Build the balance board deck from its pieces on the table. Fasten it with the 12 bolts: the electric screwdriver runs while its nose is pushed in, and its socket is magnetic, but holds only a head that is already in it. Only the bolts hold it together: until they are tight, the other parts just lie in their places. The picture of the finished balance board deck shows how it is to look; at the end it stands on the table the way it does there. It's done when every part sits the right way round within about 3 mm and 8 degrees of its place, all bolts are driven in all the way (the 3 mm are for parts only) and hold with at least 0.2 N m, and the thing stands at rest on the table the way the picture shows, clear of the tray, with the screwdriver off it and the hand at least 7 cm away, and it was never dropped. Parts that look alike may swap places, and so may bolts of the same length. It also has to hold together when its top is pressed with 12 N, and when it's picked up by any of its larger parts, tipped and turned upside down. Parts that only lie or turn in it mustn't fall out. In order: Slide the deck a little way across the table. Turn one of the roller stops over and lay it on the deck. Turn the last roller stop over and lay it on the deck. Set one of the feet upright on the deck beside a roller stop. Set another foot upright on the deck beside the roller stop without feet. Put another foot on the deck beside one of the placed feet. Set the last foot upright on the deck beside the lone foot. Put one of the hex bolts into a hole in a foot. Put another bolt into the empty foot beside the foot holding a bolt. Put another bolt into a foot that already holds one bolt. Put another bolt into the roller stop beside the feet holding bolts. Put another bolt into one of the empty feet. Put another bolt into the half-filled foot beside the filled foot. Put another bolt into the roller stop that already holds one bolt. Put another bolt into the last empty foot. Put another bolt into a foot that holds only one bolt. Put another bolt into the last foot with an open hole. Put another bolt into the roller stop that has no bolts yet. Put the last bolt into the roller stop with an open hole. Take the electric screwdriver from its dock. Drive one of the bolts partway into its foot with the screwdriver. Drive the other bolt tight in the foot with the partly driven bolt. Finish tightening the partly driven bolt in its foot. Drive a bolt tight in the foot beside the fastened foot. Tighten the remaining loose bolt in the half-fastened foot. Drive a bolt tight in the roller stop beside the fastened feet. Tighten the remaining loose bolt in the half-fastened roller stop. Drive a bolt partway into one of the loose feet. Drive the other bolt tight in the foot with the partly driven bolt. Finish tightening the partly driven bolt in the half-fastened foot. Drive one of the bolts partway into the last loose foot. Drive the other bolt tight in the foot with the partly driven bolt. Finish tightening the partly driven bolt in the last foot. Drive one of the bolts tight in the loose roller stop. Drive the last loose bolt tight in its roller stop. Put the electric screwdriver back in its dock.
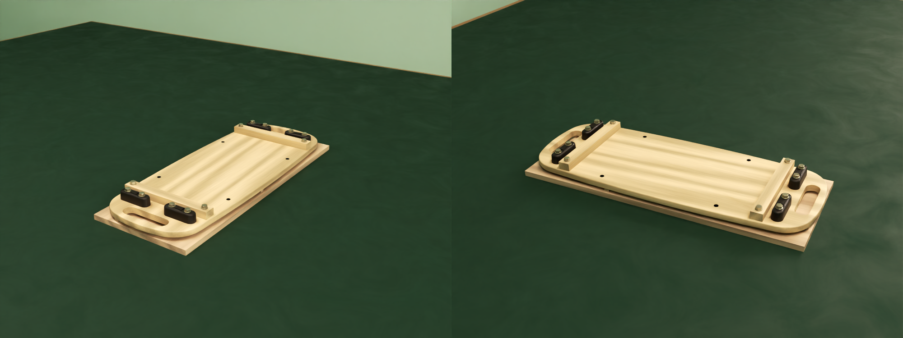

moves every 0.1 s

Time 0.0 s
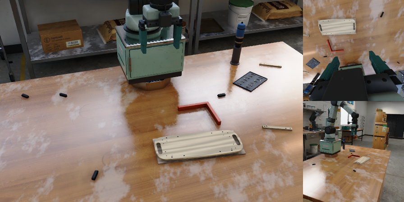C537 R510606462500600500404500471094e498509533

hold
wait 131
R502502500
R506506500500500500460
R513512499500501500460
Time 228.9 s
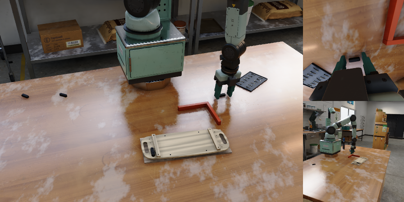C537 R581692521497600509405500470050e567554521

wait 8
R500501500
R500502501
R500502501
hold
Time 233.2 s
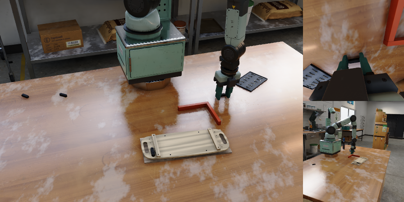C537 R581693521497600509405500470037e567555520

R500499500499500500500
R500498500497500499500
R500497500494500498500
R499497501491500498500
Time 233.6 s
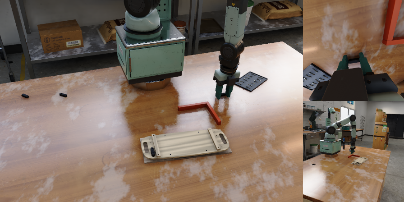C537 R581692521499600503405500470037e568554523

R500498502488500497500
R499498502485500495500
R500498501483500494500e512501548
R500497501482501494500
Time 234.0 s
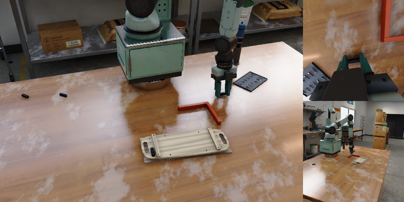C537 R581691521506598482405500470037e573553539

R500498501481500494500
R499498502481500494500
R499499502481500494500
R499499502481500494500
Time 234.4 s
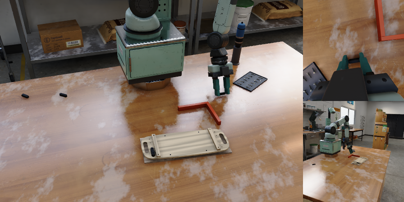C537 R581691522513591460405500470037e577558563

R499499501481500495500
R500499502481500494500
R501498502482500494500
R500498502483500495500e488531553
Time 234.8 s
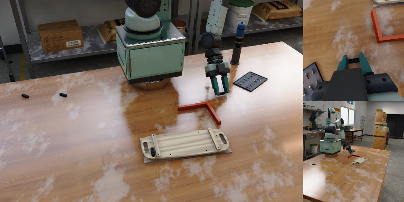C537 R581690522519576438405500470037e575570589

R500498501486500496500
R500498501488500496500e492520526
R500499501492500497500
R499500500495500498500e500506503
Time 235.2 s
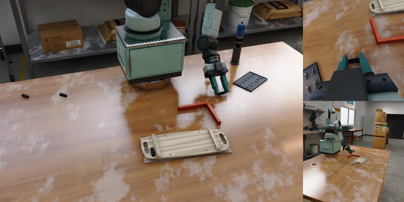C537 R581689523523563426405500470037e572578601

hold
R500500500
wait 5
R500501500
hold
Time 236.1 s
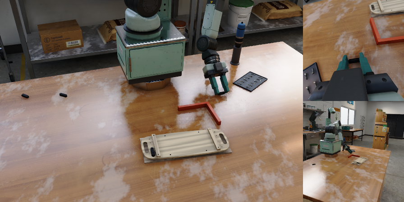C537 R581689523524562425405500470037e572579601

R500501500
R500501500
hold
R500501500
R500501500
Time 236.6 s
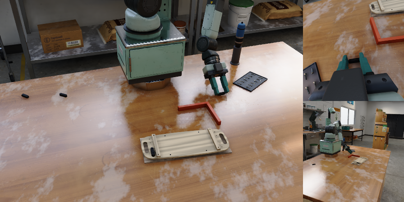C537 R581690523524562425405500470037e572579601

hold
R500501500
hold
hold
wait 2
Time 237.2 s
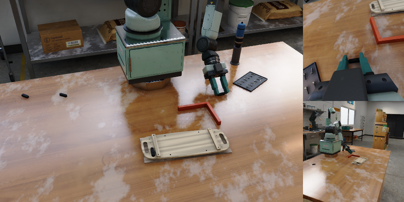C537 R581690523524562425405500470037e572580600

R500500500500500500515e510492478
R500500500500500500513
hold
R500500501
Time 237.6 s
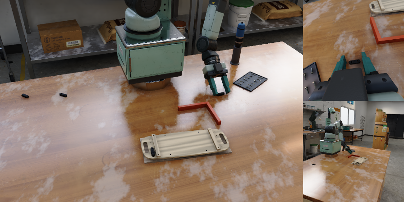C537 R581690523524562425405500470050e575578595

hold
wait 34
R500498500
R500496500501500501500
R500494499503500501500
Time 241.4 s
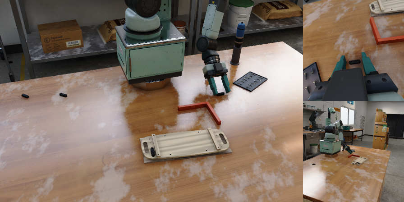C537 R581689523524562425405500470050e575577595

R500493499505500502500
R500492500508500503500
R500492500512500504500
R500495500515500505500
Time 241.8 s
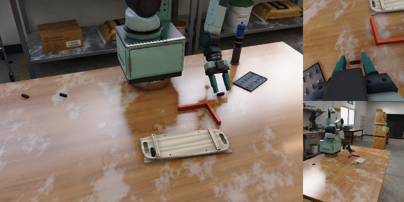C537 R581686523521571433405500470050e575567587

R500498500517500505500
R500500500518500506500
R500500500518500506500
R501499501519500506500
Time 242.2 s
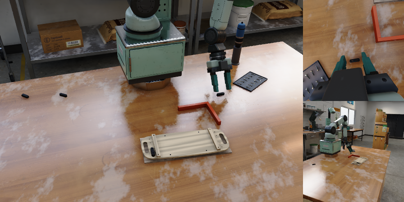C537 R580686523515587452405499470050e575556568

R500498501519500506500
R499498501518500506500
R499499501518500506500
R500499501518500505500
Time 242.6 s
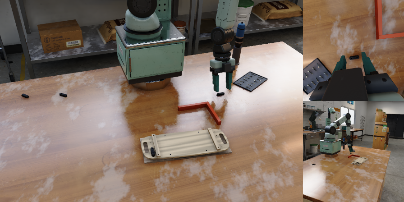C537 R580685524507597476405499470050e571548549

R500499500517500505500
R500499500514500504500
R500500500511500504500
R500500500507500503500
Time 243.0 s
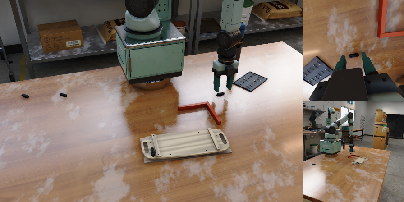C537 R580685524502600494405500470050e567546535

R500500500505500502500
hold
hold
R500500500
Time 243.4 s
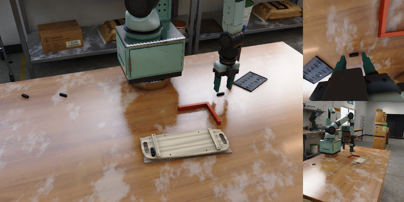C537 R580685524499600500405500470050e567546532

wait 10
R500501500
R500504500
R500508500
R500511501500501500500
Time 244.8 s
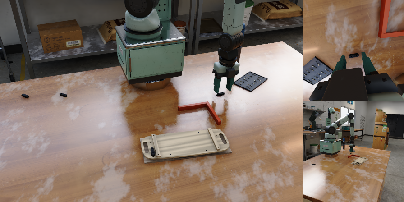C537 R580687524499600500405499470050e568548532

R501511501
R500510501
R500508500
R500507500
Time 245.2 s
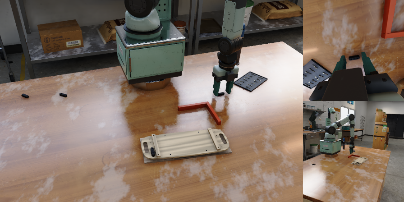C537 R580691524499600500404499470050e570551530

R500505500
R500503500
hold
R500501500
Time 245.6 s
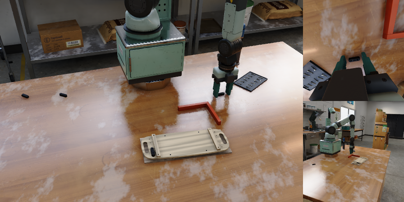C537 R580692524499600500404500470050e570553529

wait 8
R500500500500500500492
hold
hold
hold
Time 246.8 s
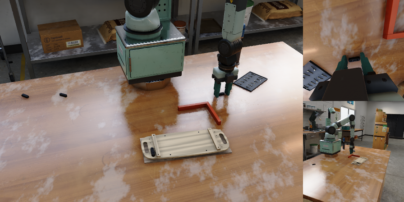C537 R580692524499600500404500470042e570553529

R500500500500500500492
hold
R500500500500500500492
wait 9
R500499500
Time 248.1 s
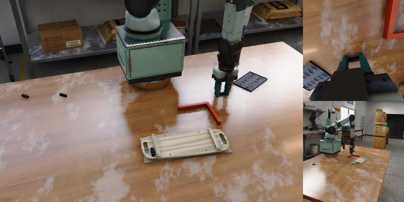C537 R580692524499600500404500470036e570553529

R500497500
R501495499
R502491496500498500500
R504487491500495500500
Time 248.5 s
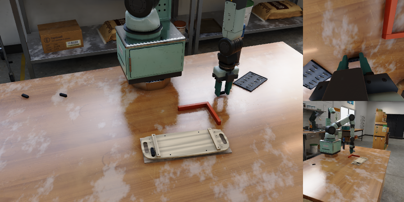C537 R581690523499600500405500470036e569551530

R506483485500491500500
R509481478500488500500
R511483471500485500500
R511485465500482500500
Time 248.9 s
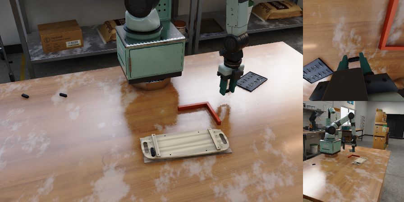C537 R584683515499600500411500455036e566546529

R510486462500480500500
R508487461500480500500
R505488463499480500500
R502489464499480500500
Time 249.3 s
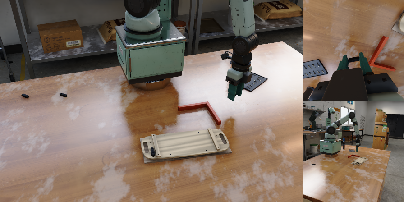C537 R587679501499600501425500434036e561545521

R501492466500480500500
R499495467500480500500
R494497467500480500500
R490498468500480500500
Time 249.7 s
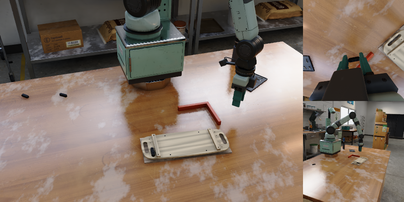C537 R587675487499600500447500415036e556545511

R486500469500481500500
R483501470500480499500
R479501471500480500500
R477502474500480500500
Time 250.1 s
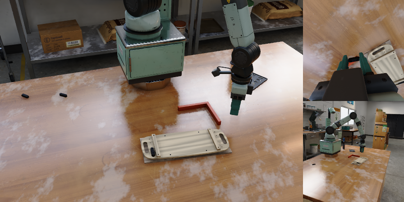C537 R581675475500600500473500404036e548547501

R476505474500480500500
R475508474500480500500
R477511476500483500500
R479513479500486500500
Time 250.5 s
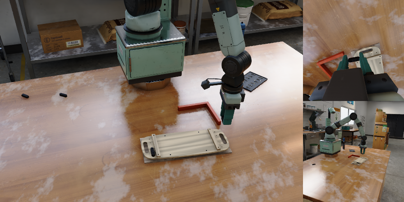C537 R570678463500600501504501400036e539549492

R484514485500490500500
R488513490499493500500
R494511496499496500500
R498508499
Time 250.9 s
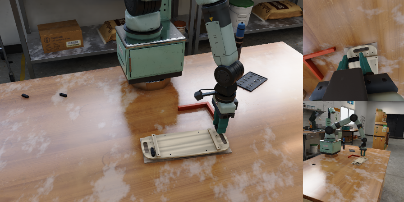C537 R564684459500600500515500401036e536553487

R500505500
R500503501
hold
hold
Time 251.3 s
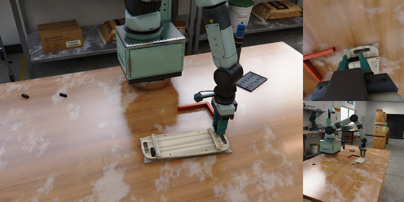C537 R564685459500600500515500401036e537555486

hold
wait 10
R500502500
R499504501
R499506501
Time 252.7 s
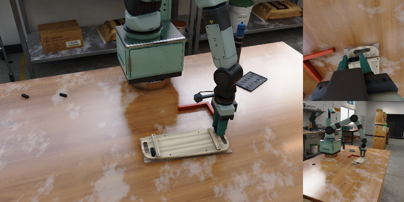C537 R564686459500600500515500401036e537555486

R499505500
hold
hold
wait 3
R500501500
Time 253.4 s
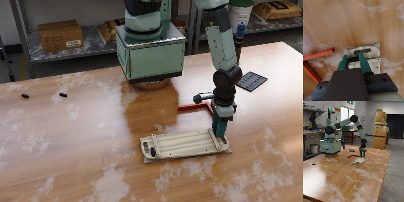C537 R564687459500600500515500401036e537556486

R500502500
hold
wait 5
R500501500
hold
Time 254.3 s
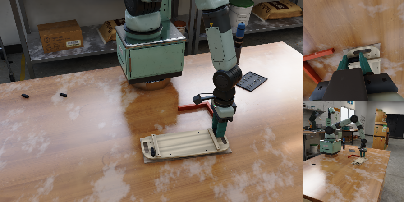C537 R564688459500600500515500401036e538556486

R500502500
hold
R500502500
hold
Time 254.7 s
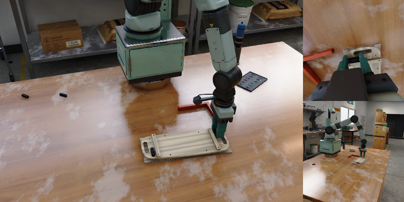C537 R564688459499600500515500401036e538557485

R500502500
hold
R500501500
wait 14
R500501500501500500514
